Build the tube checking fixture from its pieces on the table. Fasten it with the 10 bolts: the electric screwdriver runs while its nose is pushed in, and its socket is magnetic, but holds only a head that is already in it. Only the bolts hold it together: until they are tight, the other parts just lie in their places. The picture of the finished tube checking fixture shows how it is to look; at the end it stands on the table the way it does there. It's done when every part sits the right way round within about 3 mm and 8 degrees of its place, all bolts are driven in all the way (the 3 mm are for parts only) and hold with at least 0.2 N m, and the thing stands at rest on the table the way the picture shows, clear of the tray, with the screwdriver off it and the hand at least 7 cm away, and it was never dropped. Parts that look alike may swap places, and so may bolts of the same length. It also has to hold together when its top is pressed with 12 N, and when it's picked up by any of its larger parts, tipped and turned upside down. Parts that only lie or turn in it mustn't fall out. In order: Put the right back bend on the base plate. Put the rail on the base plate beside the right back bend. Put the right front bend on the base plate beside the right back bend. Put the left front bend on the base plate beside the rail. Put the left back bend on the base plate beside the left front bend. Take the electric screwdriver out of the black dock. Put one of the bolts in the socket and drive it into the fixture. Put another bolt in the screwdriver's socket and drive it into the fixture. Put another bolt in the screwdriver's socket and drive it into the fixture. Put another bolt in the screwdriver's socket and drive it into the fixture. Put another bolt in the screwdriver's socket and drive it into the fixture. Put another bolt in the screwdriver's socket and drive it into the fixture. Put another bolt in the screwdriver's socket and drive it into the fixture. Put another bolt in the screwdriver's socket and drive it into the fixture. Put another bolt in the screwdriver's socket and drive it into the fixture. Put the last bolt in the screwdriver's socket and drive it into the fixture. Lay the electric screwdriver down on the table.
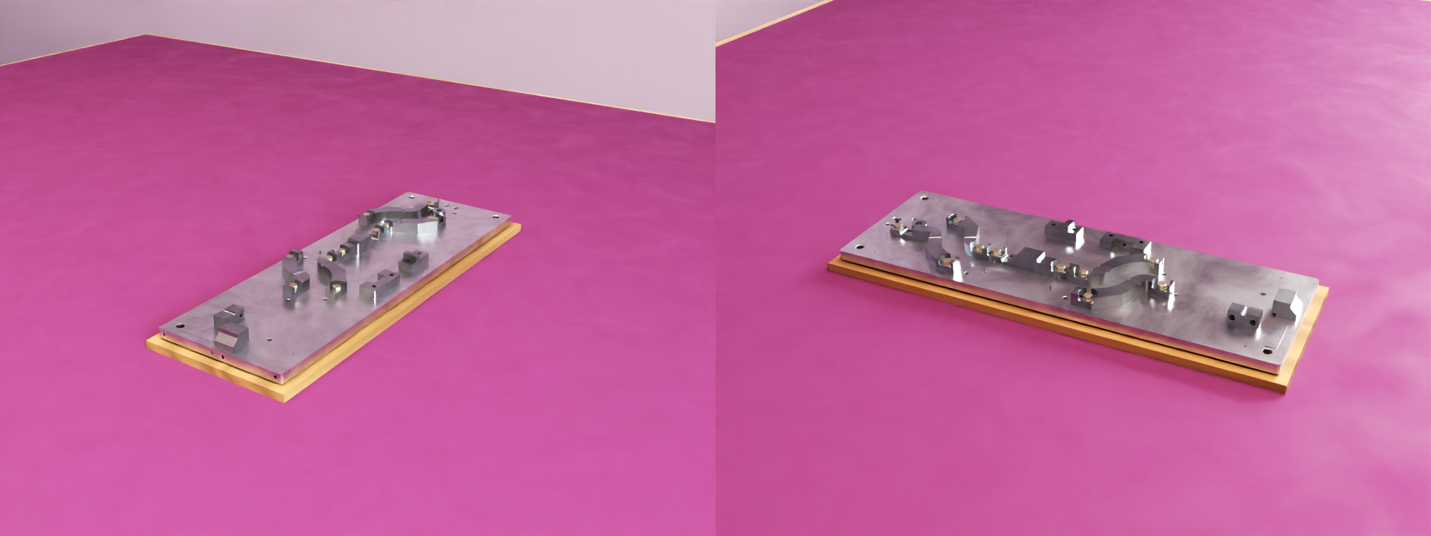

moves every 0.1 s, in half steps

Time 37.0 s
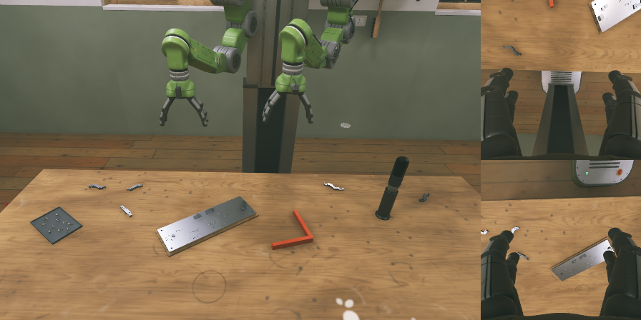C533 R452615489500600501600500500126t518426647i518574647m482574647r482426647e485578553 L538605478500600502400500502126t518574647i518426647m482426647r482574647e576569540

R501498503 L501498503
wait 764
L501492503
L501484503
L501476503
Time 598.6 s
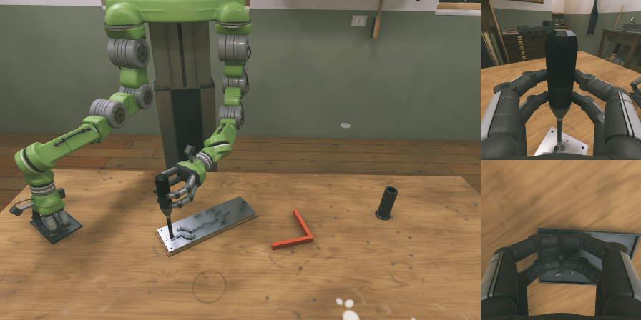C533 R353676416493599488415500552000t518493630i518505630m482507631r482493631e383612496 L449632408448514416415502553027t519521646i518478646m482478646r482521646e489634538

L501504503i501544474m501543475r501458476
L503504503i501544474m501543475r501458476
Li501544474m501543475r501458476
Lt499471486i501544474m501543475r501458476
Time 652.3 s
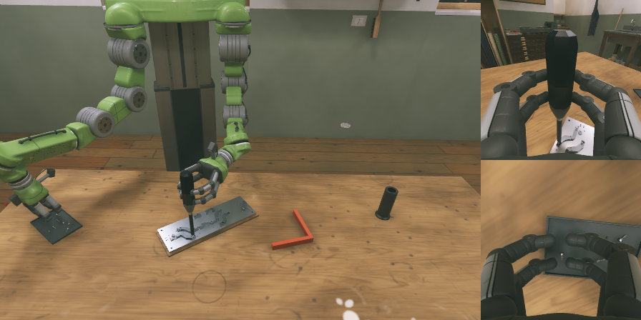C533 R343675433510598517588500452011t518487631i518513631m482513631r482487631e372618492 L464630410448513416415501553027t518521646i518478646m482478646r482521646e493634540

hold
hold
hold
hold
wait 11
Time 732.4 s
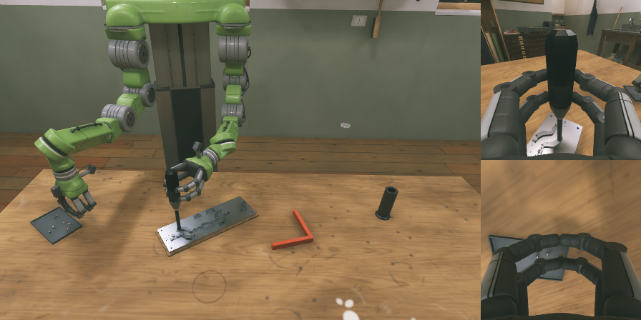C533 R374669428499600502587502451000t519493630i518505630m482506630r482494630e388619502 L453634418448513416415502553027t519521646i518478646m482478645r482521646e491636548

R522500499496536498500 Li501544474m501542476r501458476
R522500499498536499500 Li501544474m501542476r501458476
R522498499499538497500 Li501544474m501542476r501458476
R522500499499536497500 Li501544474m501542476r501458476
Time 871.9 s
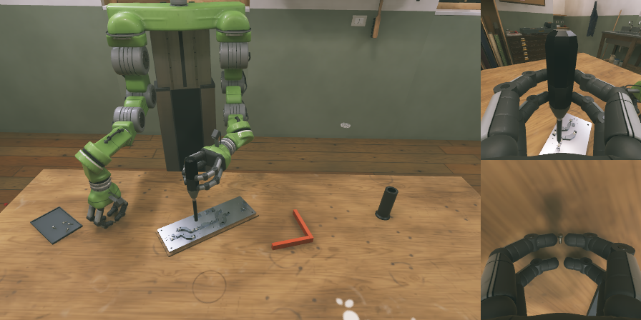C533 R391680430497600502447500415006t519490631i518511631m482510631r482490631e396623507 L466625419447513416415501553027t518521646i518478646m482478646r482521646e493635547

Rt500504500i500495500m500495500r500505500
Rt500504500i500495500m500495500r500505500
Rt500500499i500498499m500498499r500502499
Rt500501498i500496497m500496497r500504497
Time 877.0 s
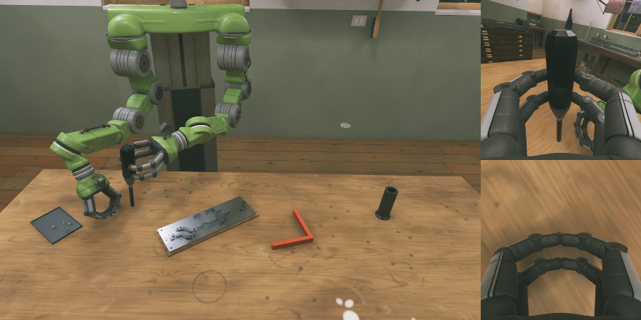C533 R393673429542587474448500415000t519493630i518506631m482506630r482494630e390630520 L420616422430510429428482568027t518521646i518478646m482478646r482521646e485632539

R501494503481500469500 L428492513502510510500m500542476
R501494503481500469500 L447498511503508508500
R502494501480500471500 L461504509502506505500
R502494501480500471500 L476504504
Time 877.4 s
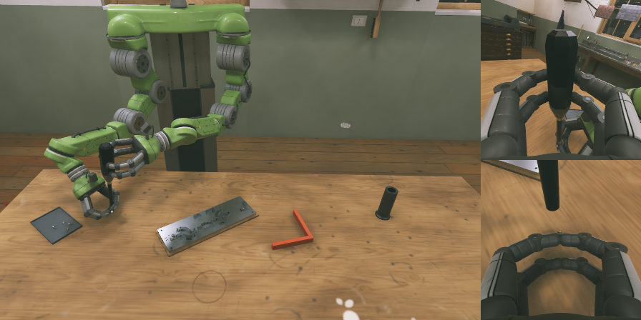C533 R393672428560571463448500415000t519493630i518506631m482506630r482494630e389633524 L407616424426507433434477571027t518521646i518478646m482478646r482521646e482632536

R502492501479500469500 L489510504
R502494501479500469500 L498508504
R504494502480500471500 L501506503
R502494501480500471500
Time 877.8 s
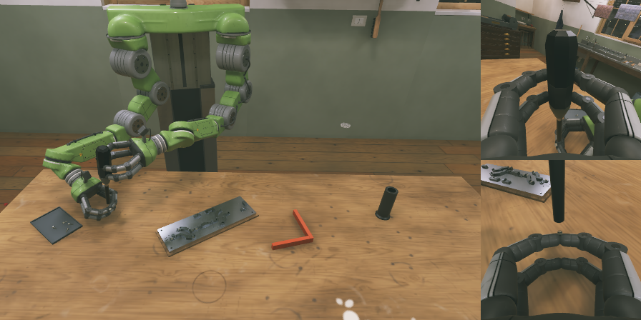C533 R394670428574549454448500415000t519493630i518506630m482506630r482494630e388636525 L405619424426507433434477571027t518521646i518478646m482478646r482521646e481632536

R502494501481500474500
R502496501486500478500
R504496502489500482500
R504496502491500487500
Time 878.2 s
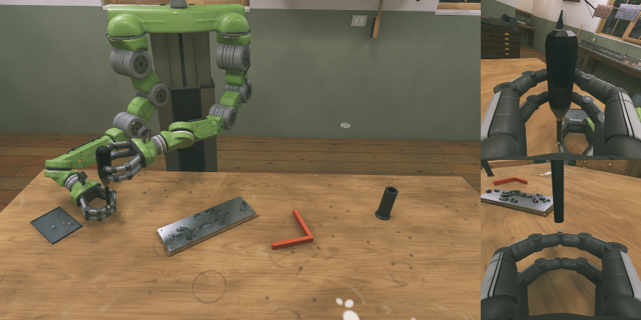C533 R394669427581530450448499415000t519493630i518506630m482506630r482494630e387638525 L405619424426507433434477571027t518521646i518478646m482478646r482521646e481632536

R503498503493500490500
hold
R501498503
hold
hold
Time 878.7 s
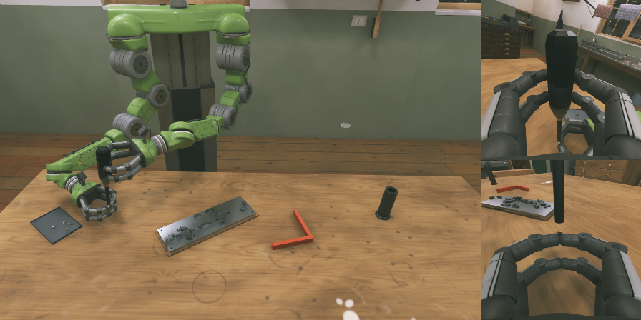C533 R394668427582526449448499415000t519493630i518506630m482506630r482494630e387639525 L405619424426507433434477571027t518521646i518478646m482478646r482521646e481632536

hold
hold
hold
hold
hold
hold
hold
Ri500491494
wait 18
Rt499505497
hold
hold
Rt500505497
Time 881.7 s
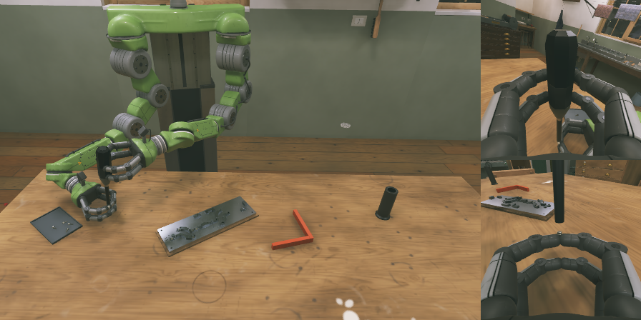C533 R394668427582526449448499415000t518493630i518506630m482506630r482494630e387639525 L405619424426507433434477571027t518521646i518478646m482478646r482521646e481632536

hold
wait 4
Ri499491494
Ri499491494
R504494502t500508494i499486490m500486491r500514491
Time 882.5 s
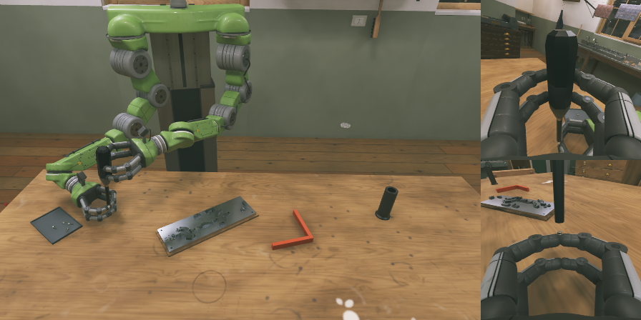C533 R394668427582526449448499415000t518493630i518506630m482506630r482494630e387639525 L405619424426507433434477571027t518521646i518478646m482478646r482521646e481632536

R504490502t500512492i499482486m500481487r500519487
R504486502m500481486r500519486
R504486502i499481485r500520486
R503486499i499481485m500480486
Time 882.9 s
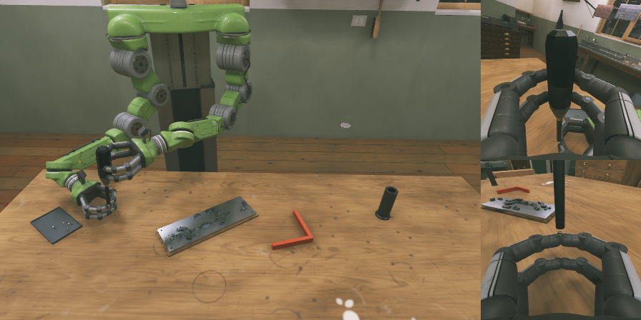C533 R395666427582526449448499415000t518494630i518506630m482506630r482494630e387638525 L405619424426507433434477571027t518521646i518478646m482478646r482521646e481632536

R503488499i499481485
R504488502i499481486m500481487
R504488502i499481486
R504486500i499481486 L503500503502500501500i500543475
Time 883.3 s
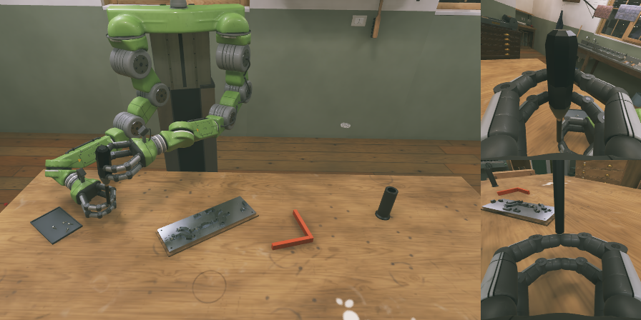C533 R395665427582526449448500415000t518494630i518506630m482505630r482495630e387638525 L405618424426506433434477571027t518521646i518478646m482478645r482521645e481632536

R505486498i499481485 Lr500458475
R503488499i499481485 L500504504
Ri499481485
Ri499481486
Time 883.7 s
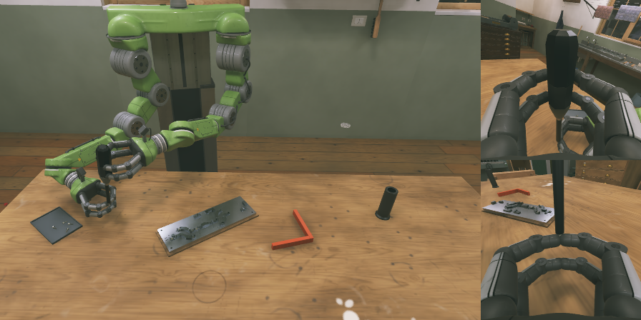C533 R396663426582526449448500415000t518494630i518506630m482505630r482495630e387637525 L406618424426507433434477571027t518521646i518478646m482478646r482521645e481632536

Ri499481485
R502496501i499481485
R502500501i499481485
R501502503i499481485
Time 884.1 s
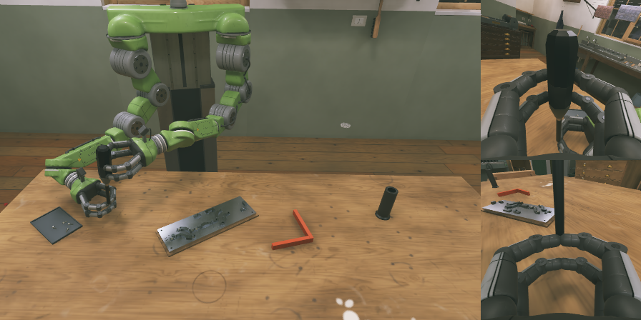C533 R396664426582525449448500415000t518494630i518506630m482505630r482495630e387638525 L406618424426507433434477571027t518521646i518478646m482478646r482521645e481632536

R499502502i498481485
R499500502i498481485
R501498503i498481485
Ri498481485
Ri498481485
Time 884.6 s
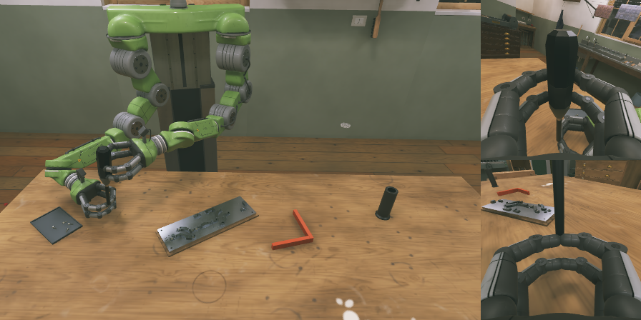C533 R395665427582525449448499415000t518494630i518506630m482505630r482495630e387638525 L405619424426507433434476571027t518521646i518478646m482478646r482521645e481632536

Ri498481485
Ri498481485
Ri498481485
Ri498481485
Rt501510493i498483488m500484489r500516489
Rt500504497i499492495m500492496r500507496
Rt500499500i500500501m500499500r500501500
Ri500501500m500501500r500499500
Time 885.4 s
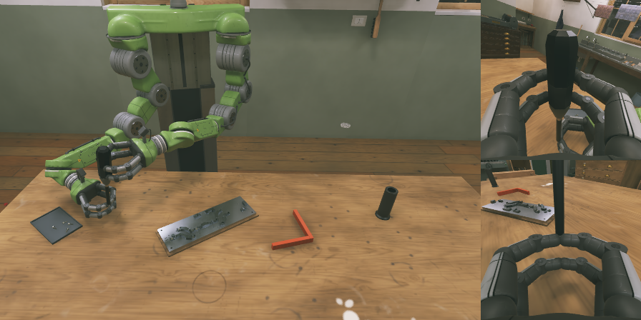C533 R395665427582525449448499415000t518493630i518506631m482505630r482494631e387638525 L405619424426507433434476571027t518521646i518478646m482478646r482521645e481632536

Rt500498500i500502500m500502500r500499500
Rt500497500i500504500m500502499r500498499
Rt500496500i500505500m500503499r500497499
Ri500505500
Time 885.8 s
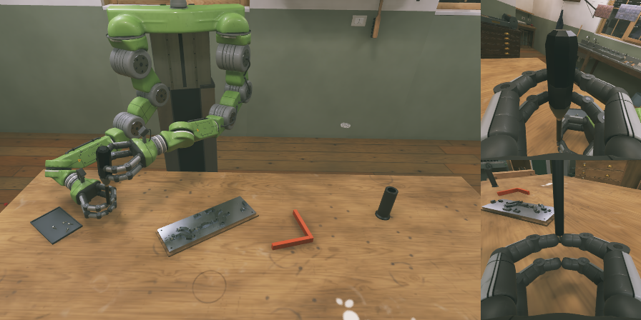C533 R395665427582525449448499415003t518490630i518509630m482508630r482492630e387638525 L405619424426507433434476571027t518521646i518478646m482478646r482521645e481632536

Rt500499500i500504500
Ri500502500
Ri500500501
Ri500499500
hold
R501500503
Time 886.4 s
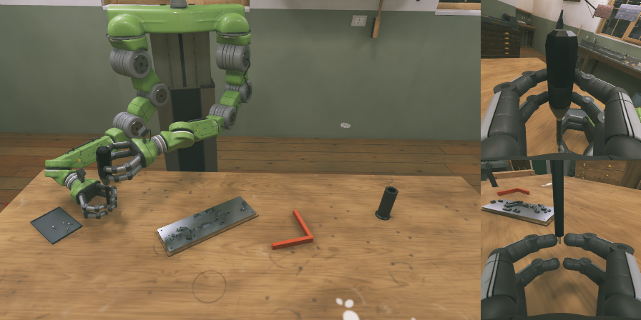C533 R395664427582525449448499415007t518489630i518511631m482510630r482490630e387638525 L405619424426507433434476571027t518521646i518478646m482478646r482521645e481632536

R500502504
R498506504
R498510504m500501500r500499500
R498514505m500501501
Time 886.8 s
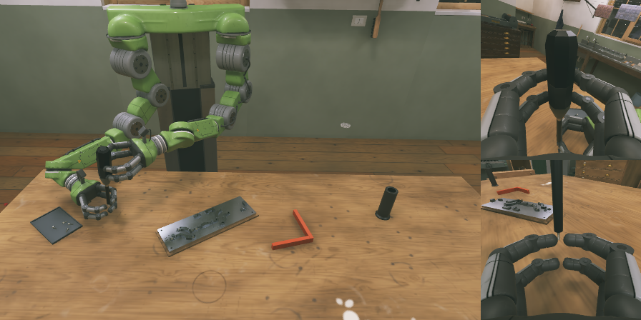C533 R395666427582525449448500415006t518489630i518511631m482510630r482490630e387638525 L405619424426507433434476571027t518521646i518478646m482478646r482521645e481632536

R498518505
R498512504r500499501
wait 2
R503498503
hold
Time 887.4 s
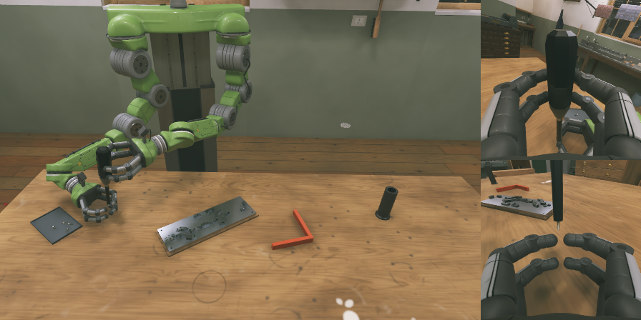C533 R394669427582525449448499415006t518489630i518511631m482511631r482489631e387639525 L405619424426507433434476571027t518521646i518478646m482478646r482521645e481632536

R501498503
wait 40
Lm500543475
hold
hold
hold
hold
hold
hold
hold
hold
hold
hold
hold
hold
hold
hold
hold
hold
hold
Lt500470486
hold
hold
hold
hold
hold
hold
hold
hold
hold
hold
hold
hold
hold
hold
hold
hold
hold
hold
hold
hold
hold
hold
hold
hold
Lr500458476
hold
hold
hold
hold
hold
hold
hold
hold
hold
hold
hold
hold
hold
hold
hold
hold
hold
hold
hold
hold
hold
hold
hold
hold
hold
hold
hold
hold
hold
hold
hold
hold
hold
hold
hold
R501496503
R501490503 L505494502
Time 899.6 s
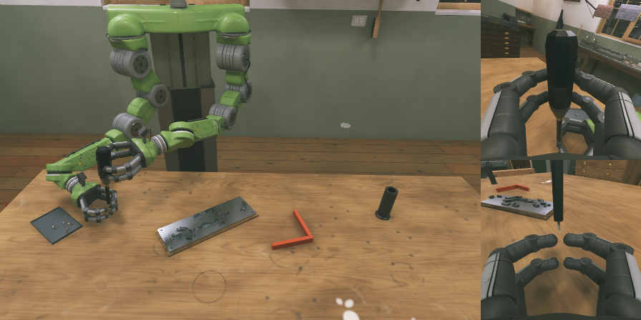C533 R394669427582526449448499415006t518489630i518511631m482511631r482489631e387639525 L405619424426507433434476571027t518521646i518478646m482478646r482521646e481632536

R501484503499500502500 L514492502498498499500
R497478501494498508500 L531490503499496497500
R493474501488494517500t500499500i500501500m500501500r500499500 L549492503498492495500
R487476500480490528500 L571498504499488493500
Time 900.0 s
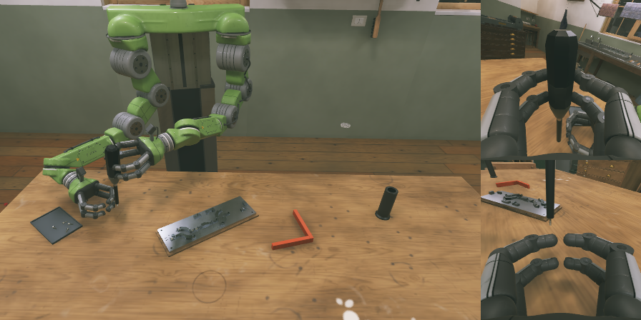C533 R393664427581530450451489414007t518489630i518511631m482511631r482489631e387638525 L414618424429509430430479568027t518521646i518478646m482478646r482521646e483632538

R480482500474486539500 L588504505498486490500
R475488497469480548500 L599508505499484488500
R472494498467474553500 L604510503497482488500
R472498498466470555500 L607508502496480489500
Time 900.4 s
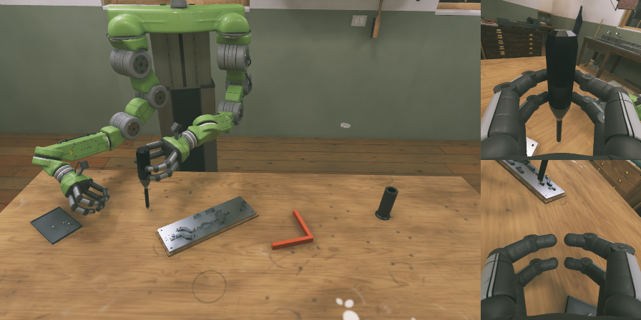C533 R388662426576546454475455414008t518488630i518512631m482512631r482488631e385637522 L435621425439513422421486559027t518521646i518478646m482478646r482521646e489633547

R470500497466468555500 L607508502496480489500
R470500497466464555500 L607506502493480490500
R472500498469462554500 L605508502493480490500
R472500498471460553500 L602512503493480490500
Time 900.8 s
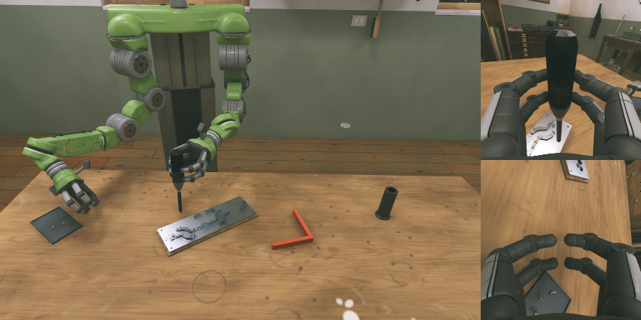C533 R382663426565564459521433429008t518488630i518512631m482512631r482488631e382637518 L458623425452514413412494548027t518521646i518478646m482478645r482521646e492634554

R472498498474456552500m500501500 L598512501495482491500
R470498497478454549500 L581514502494486493500
R469498495478452549500 L564516500495488496500
R471502496480450548500 L543520502497490497500
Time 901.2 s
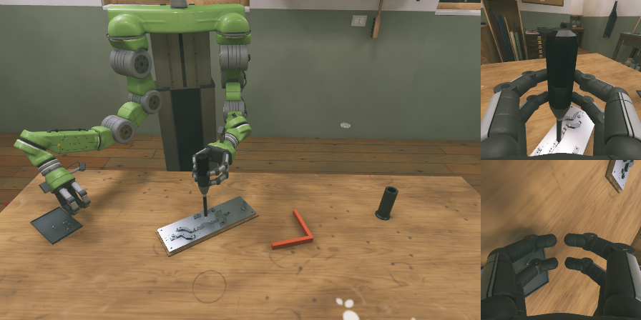C533 R376664425552579467566438457008t518488630i518512631m482513631r482488631e380636512 L474626425462514409408500539027t518521646i518478646m482478646r482521646e492637558

R471500496481446546500 L526518501
R470500497484444545500 L511516501498498499500
R470500497487444543500t500499500i500501500r500499500 L504508502
R470500497490442542500
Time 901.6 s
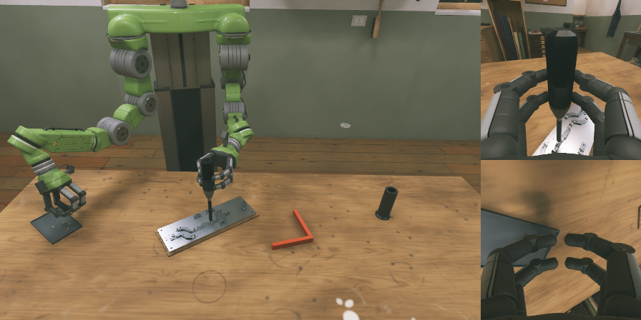C533 R369665425537590476592462498009t518487630i518512631m482513631r482488631e378635506 L476630425463513408407501537027t518521646i518478646m482478645r482521646e492638559

R470500497492440541500 L501498503
R471500496495440540500
R471500496496438538500
R470500497499436535500e503484475
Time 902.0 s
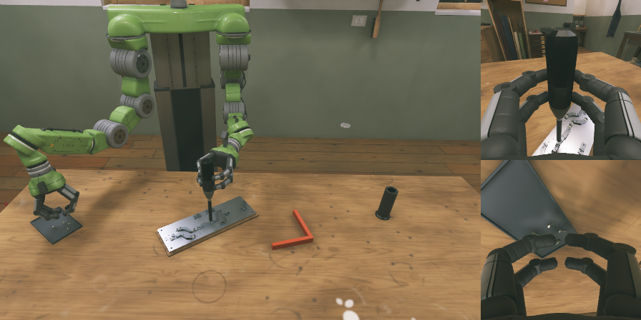C533 R362667425519597485590489543010t518487630i518513631m482513631r482487631e378634500 L476630425463513408407501537027t518521646i518478646m482478645r482521646e492638559

R470502497505436533500m500501500e504476477
R473502496507436532500e505478478
R472502498508436530500e505486478 Le501508498
R472502498511436529500
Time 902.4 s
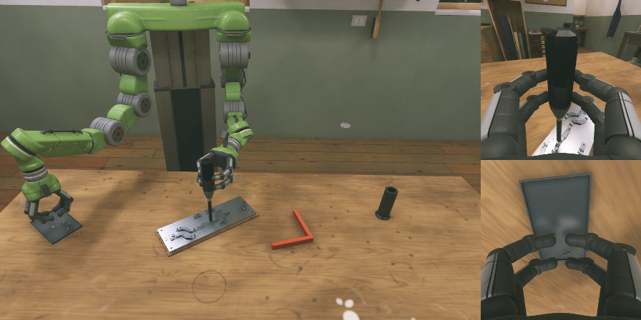C533 R354668425501600495559503580010t518487630i518513631m482514631r482487631e378629495 L476630425463513408407501537027t518521646i518478646m482478645r482521646e492638559

R477506498513440526500e506498481
R481510498513450519500
R485518500511460514500
R489522499507474510500
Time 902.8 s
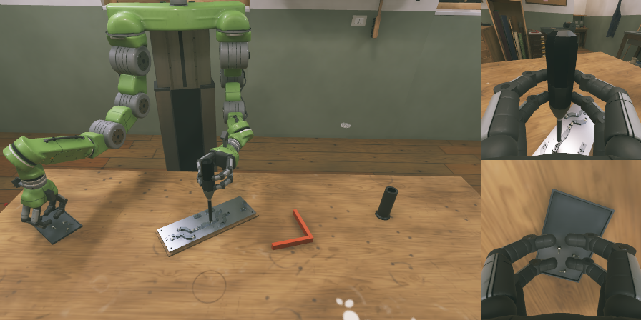C533 R349672425489599502528501596010t518487630i518513631m482514631r482487631e379630491 L476630425463513408407501537027t518521646i518478646m482478645r482521646e492638559

R494522499504486506500
R497518501500494504500
R499512502499498502500
hold
